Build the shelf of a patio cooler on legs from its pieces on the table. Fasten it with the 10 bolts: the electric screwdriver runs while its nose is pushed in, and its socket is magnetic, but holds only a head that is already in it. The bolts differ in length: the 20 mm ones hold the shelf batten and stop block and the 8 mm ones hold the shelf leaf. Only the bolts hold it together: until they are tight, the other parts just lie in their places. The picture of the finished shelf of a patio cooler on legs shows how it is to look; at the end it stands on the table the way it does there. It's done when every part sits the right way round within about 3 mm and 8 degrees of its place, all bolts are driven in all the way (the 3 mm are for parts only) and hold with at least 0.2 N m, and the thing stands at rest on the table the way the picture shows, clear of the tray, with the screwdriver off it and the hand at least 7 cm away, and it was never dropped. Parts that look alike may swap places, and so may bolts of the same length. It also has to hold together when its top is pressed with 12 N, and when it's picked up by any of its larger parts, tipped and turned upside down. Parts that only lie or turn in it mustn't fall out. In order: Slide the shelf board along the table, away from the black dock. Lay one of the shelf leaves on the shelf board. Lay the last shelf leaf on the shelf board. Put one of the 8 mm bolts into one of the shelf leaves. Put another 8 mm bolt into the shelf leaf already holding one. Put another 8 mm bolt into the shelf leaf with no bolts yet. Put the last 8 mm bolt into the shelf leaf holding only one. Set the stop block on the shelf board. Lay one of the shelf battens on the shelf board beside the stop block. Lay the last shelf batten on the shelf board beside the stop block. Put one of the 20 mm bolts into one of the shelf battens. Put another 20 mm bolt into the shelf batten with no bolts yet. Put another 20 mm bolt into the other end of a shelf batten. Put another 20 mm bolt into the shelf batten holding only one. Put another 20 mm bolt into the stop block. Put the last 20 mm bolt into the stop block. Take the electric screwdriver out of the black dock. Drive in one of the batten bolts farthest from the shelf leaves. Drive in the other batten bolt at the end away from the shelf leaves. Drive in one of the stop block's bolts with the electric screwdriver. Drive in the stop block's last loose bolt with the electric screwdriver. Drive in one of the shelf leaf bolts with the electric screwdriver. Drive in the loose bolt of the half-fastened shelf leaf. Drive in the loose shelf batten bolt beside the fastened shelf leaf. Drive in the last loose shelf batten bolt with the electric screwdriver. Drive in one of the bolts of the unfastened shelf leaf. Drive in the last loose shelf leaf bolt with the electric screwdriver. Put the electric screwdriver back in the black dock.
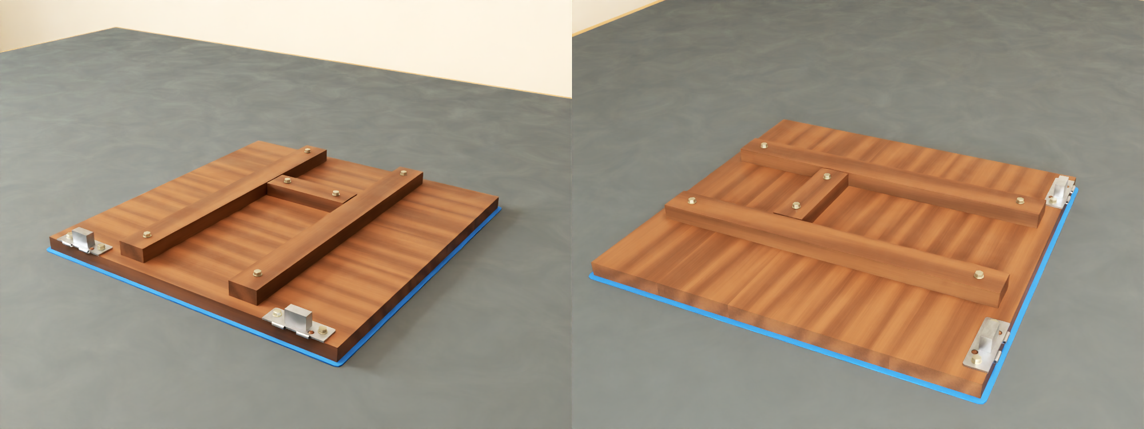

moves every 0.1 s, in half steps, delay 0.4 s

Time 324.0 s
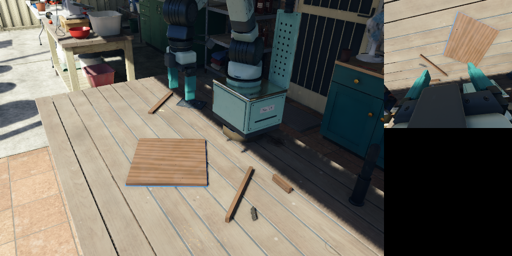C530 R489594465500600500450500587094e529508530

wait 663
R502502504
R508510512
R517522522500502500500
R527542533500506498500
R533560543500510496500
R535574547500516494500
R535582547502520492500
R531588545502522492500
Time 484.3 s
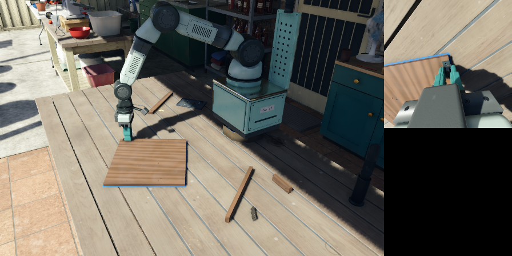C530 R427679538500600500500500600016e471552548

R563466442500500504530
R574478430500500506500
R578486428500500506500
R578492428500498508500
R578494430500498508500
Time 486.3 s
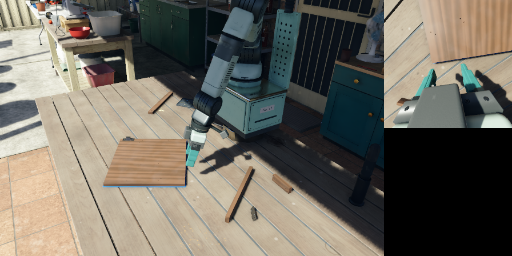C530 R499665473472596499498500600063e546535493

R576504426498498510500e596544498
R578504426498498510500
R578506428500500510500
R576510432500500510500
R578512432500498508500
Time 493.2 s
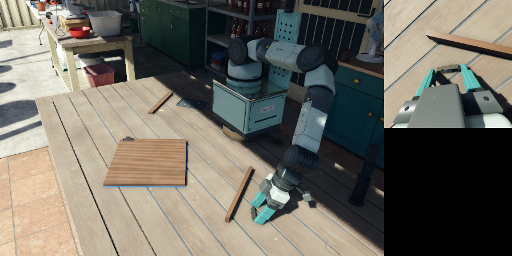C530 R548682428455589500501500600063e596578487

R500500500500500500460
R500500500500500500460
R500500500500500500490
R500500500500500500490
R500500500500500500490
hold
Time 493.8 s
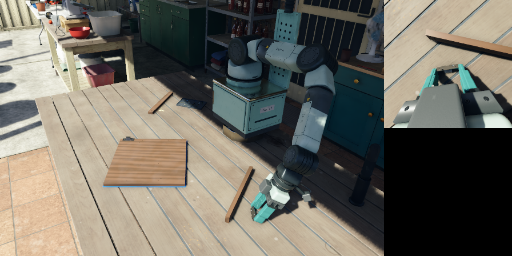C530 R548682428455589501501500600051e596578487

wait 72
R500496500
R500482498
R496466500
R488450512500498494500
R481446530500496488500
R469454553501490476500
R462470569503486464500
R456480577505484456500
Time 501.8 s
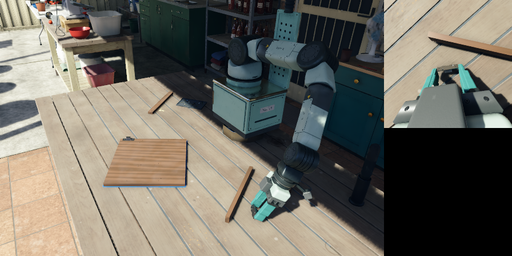C530 R547678428455589500501500600051e596572488

R456488581507482452500
R456490581509480450500
R454490583509480446500
R454492583513480444500
R450494585515478444500
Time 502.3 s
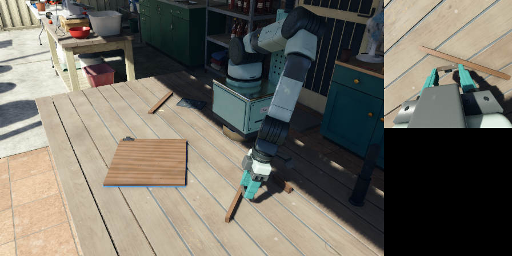C530 R538669444483598499490500599051e567544489

R446498591517478442500
R446502593521478441500
R444506593525476443500
R444510591525478447500
R448524585521482457500
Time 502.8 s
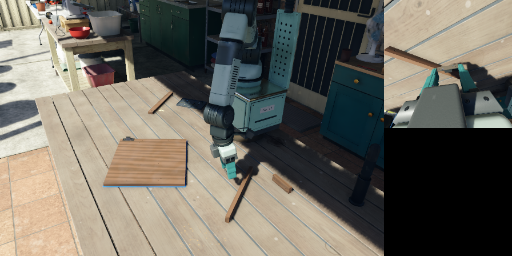C530 R528667464525597508472500596051e528538495

R460538569515488470500
R475546543510492484500
R487544522506496494500
R496534508
R500524502500500500500
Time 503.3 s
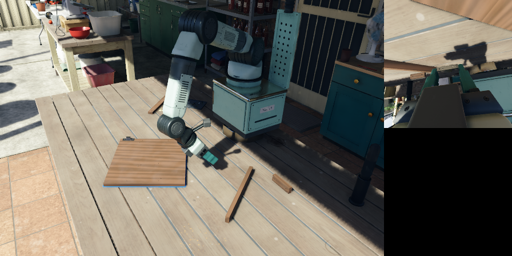C530 R514669488562572532454500589051e500555501

R502514500
R500508500500500500514
R500504498500500500512
hold
R500500500
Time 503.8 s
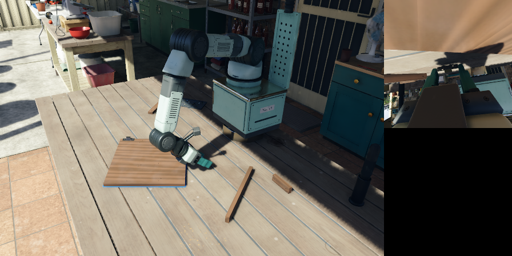C530 R510679494566565537451500587051e494568500

hold
hold
hold
hold
hold
hold
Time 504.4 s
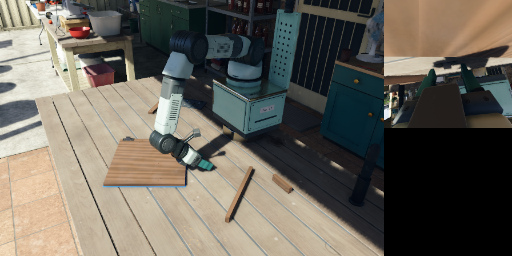C530 R510680494566565537451500587063e494568500

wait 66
R500498500
R500484500
R498472500498500500460
R498474500490494500460
R500482500482488502460
R500490498468478503473
R500496496458470503500
R498500498452464505500
R498500496450462509500
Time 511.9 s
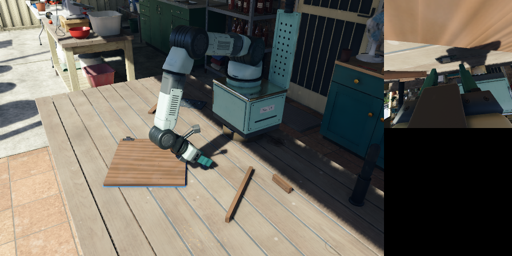C530 R510676494566566536450502586047e494564502

R498502498450458511500
R498502498452456511500
R498502498454454513500
R498500498456452515500
R498500498460452517500
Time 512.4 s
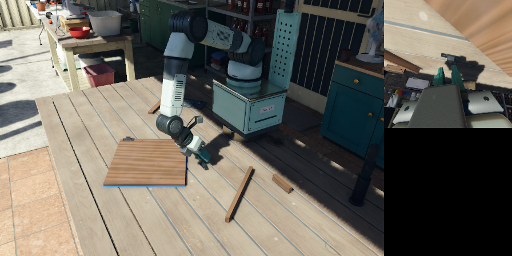C530 R510674493552582524426530560020e493550510

R498502498460452519500
R500504498462450521500
R498502498467450523500
R498502498469450525500
R498502498473454525500
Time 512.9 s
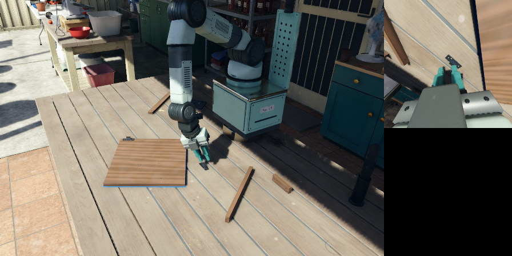C530 R510675493535593508407534514020e492543516

R500504498478462521500
R498504500484472516500
R498508500492484510500
R500512500
R500512500500498502500
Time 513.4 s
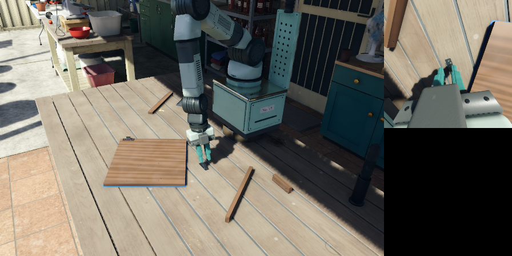C530 R509676492513598489409508460020e497538515

R500508500
hold
R500502500
hold
hold
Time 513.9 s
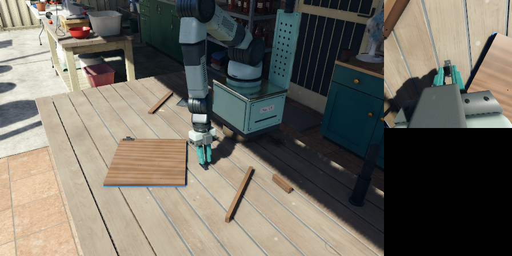C530 R509678492508598485413500451020e500540512

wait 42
R500504500
R500512500
R500518500
R500516502
R500510502
hold
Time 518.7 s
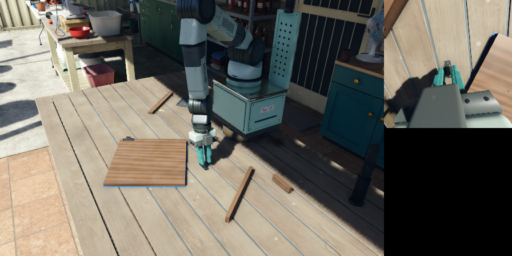C530 R509679492508598485413500451020e499540511

hold
R500500498500500500480
hold
hold
hold
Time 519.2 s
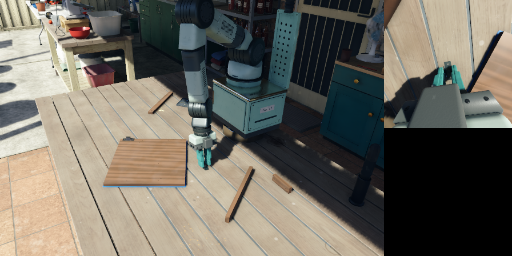C530 R509682492508598485413500451020e499543510

hold
hold
hold
hold
hold
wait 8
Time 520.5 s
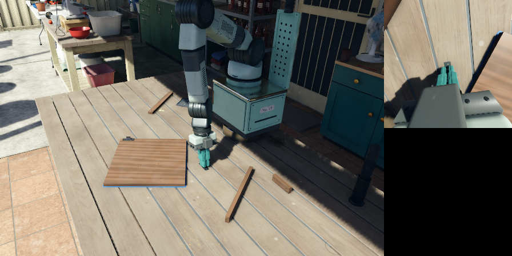C530 R509682492508598485413500451007e499543509

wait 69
R500492500
R500478500
R494464506500498500500
R484458516500492500500
R469462533500480500500
R453476549500464500500
R444486565500450500500
R442488575500442500500
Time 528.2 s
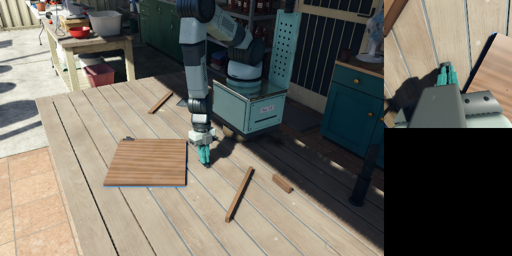C530 R508675494509598485414500449007e499537515

R446490579500438500500
R450494581500438500500
R454498585502440500500e460508599
R460498591502438500500
R466500587500444500500
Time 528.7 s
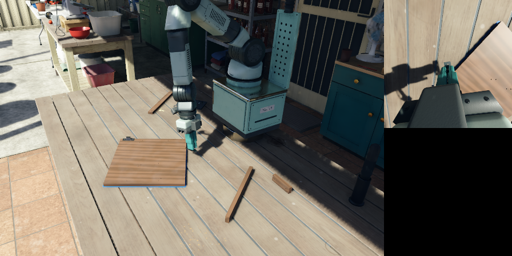C530 R496671508513599489440499420007e488534533

R472508579500456500500
R479518561500470500500
R487528536500484500500
R494528514500494500500
R498524504
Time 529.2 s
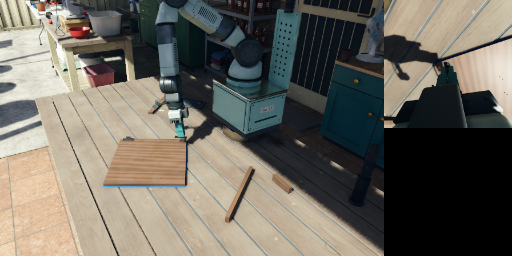C530 R484671533517599498492500400007e478537563

R498514500
R500508500
hold
hold
hold
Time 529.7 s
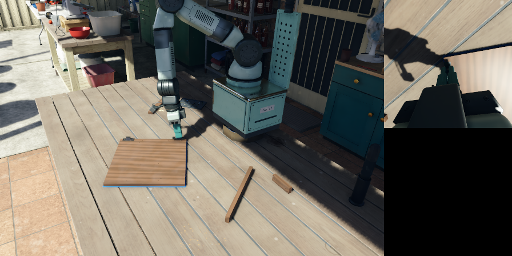C530 R483677538517599500500500400007e475541564

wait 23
R498502500
R498504500
R500504500
R500506500
R500506500
R500504500
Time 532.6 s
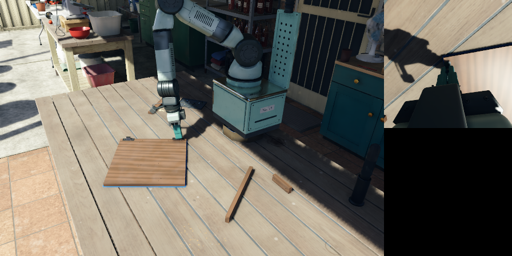C530 R483678538517599499500500400007e474542563

R500502498
hold
hold
hold
hold
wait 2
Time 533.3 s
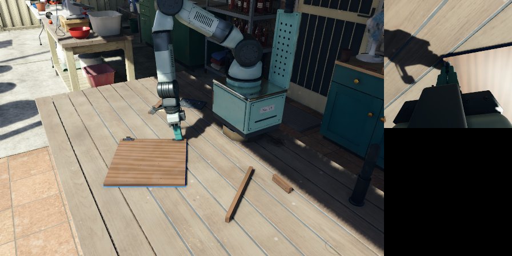C530 R483679538517599500500500400007e474543563

hold
hold
hold
hold
hold
hold
hold
hold
hold
hold
hold
hold
hold
hold
hold
hold
R500504500500500500515
R500504500500500500509
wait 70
R500492500
R500478500
R496464508500502500540
R489460524502508500540
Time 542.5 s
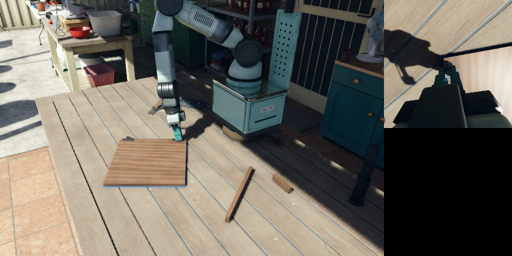C530 R483679538517599500500500400016e474543562

R483464550504518502540
R476478577510534502540
R474488593514548502540
R478494595518558504533
R484496592520562506500
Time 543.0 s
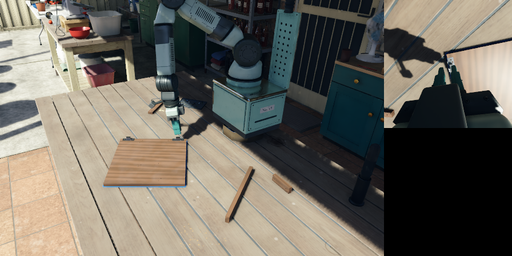C530 R481672541517599500496501400026e476538568

R488500590520564508500
R492500590518564508500
R498500592518564510500
R504502594518564510500
R508502592518564512500
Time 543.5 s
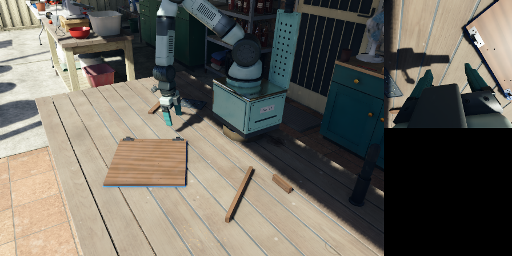C530 R476669564515599506451513414080e481533577

R512502594516564512500
R516500590516562512500
R524500589516562514500
R530502585516560516500
R536504589516562516500
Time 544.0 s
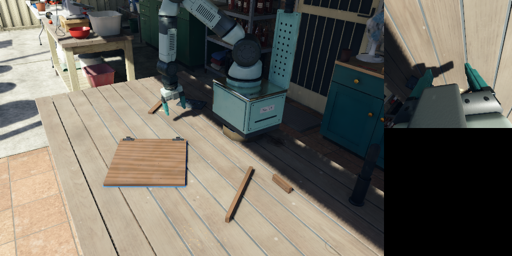C530 R477670591512598514408516464080e482531579

R542506591514556514500
R542512587512546512500
R536522571508530508500
R523530543504514506500
R513528522502506502500
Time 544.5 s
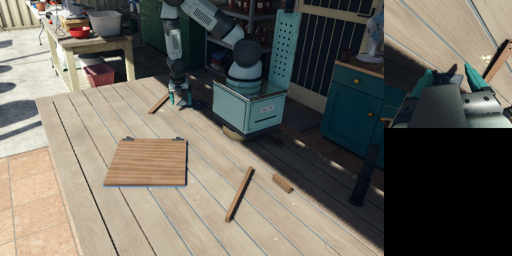C530 R486671614510597522402505520080e480535580

R504518506
R498508498
hold
hold
hold
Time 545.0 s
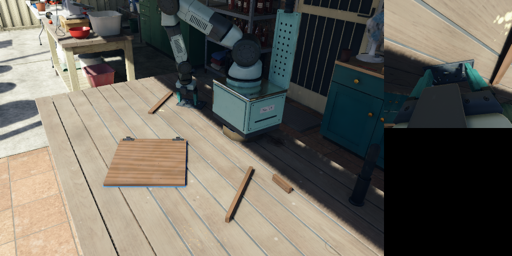C530 R492677625509597524406500535080e476543586

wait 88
R502500500500500500460
R506498502502506496460
R510496502504512490460
R514494504506522484460
R516496504509532476464
R516498504515540470500e486520492
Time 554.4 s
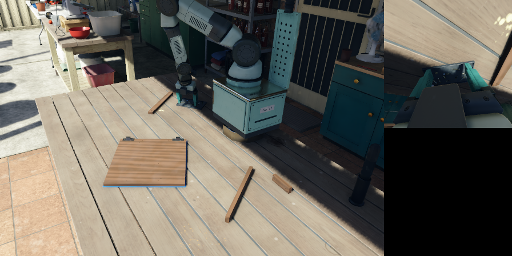C530 R492677625510597524406501535080e475543585

R516498504521544465500
R518498504525546461500
R518498504529544461500
R520498504533542463500
R522500501535538463500
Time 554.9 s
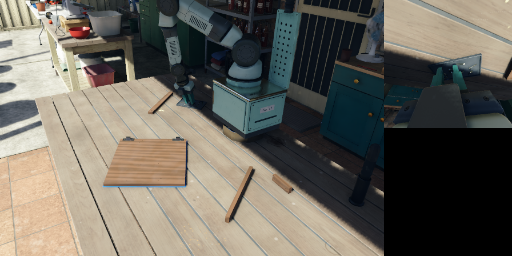C530 R496676626535590527420514559024e473547584

R520500504537534465500
R518500504537530465500
R518500504533522471500
R516502504526516479500
R512506502516510488500
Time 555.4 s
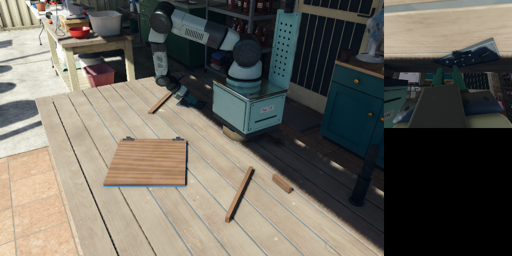C530 R501675626572563528454514588024e465566577

R506512502
R502512502502500498500
R500508500
R498504500
R498502500
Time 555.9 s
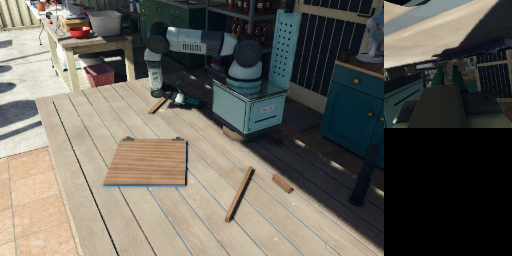C530 R504676627587541527470500595024e462581574

hold
hold
hold
hold
hold
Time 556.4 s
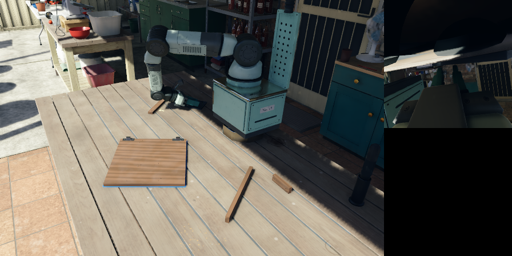C530 R504678627587541527470500595024e462582574

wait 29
R500500500500500500487
hold
R500502500
R500504500
R500506500
R500508500
R500508500
R500506500
R500504500
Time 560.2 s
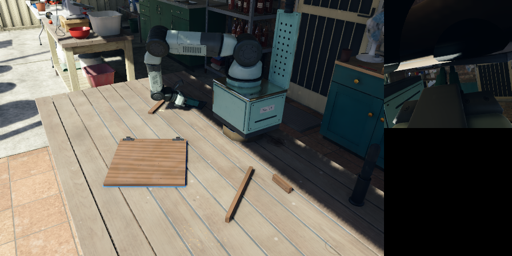C530 R504679627587541527470500595011e462583574

hold
hold
R500500500500500500489
hold
hold
